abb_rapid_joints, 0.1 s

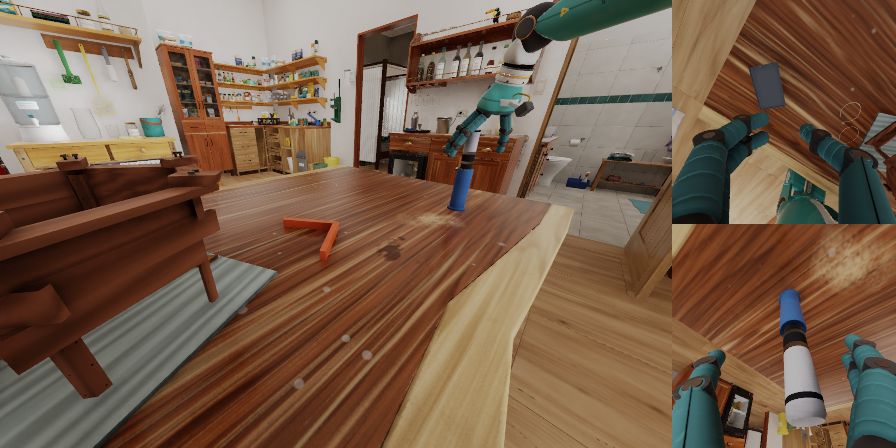R joints -37 93 49 75 -84 67 102, 354 -746 166, 27 -19 -95, 55 84 -1, 126, tips 0 -75 145, 12 74 146, -12 74 147. L joints 55 105 -19 88 104 -104 133, 419 524 291, 0 0 -100, 55 -83 0, 33, tips 0 26 146, 12 -24 147, -12 -24 146. Torso joints 426. Base. Head -44 25. Camera 168 -64 233, 65 -63 -42, -69 -72 0
T_ROB_R: MoveAbsJ [-37.3,92.8,48.7,74.8,-84.5,66.5,102.0], vmax, fine, tool0;
T_ROB_R: g_MoveTo 126.1;
T_ROB_R: Set_thumb [0.0,-75.0,145.2];
T_ROB_R: Set_index [11.5,73.9,146.5];
T_ROB_R: Set_middle [-11.5,73.8,146.8];
T_ROB_L: MoveAbsJ [55.0,104.9,-18.8,88.4,104.4,-104.4,133.4], vmax, fine, tool0;
T_ROB_L: g_MoveTo 33.1;
T_ROB_L: Set_thumb [0.0,26.0,145.8];
T_ROB_L: Set_index [11.5,-24.4,147.1];
T_ROB_L: Set_middle [-11.5,-24.1,146.3];
Set_torso [426.2];
Set_base [0.0,0.0,0.0];
Set_head [-43.9,24.9];

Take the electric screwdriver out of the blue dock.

T_ROB_R: MoveAbsJ [-37.6,90.6,49.9,77.1,-86.5,64.4,102.9], vmax, fine, tool0;
T_ROB_R: g_MoveTo 126.0;
T_ROB_R: Set_thumb [0.0,-75.4,145.2];
T_ROB_R: Set_index [11.5,74.0,146.4];
T_ROB_R: Set_middle [-11.5,73.5,146.6];
T_ROB_L: MoveAbsJ [55.1,105.0,-18.7,88.4,104.4,-104.4,133.4], vmax, fine, tool0;
T_ROB_L: Set_thumb [0.0,25.9,145.9];
T_ROB_L: Set_index [11.5,-24.5,147.0];
T_ROB_L: Set_middle [-11.5,-24.0,146.3];
Set_base [0.0,0.1,0.0];
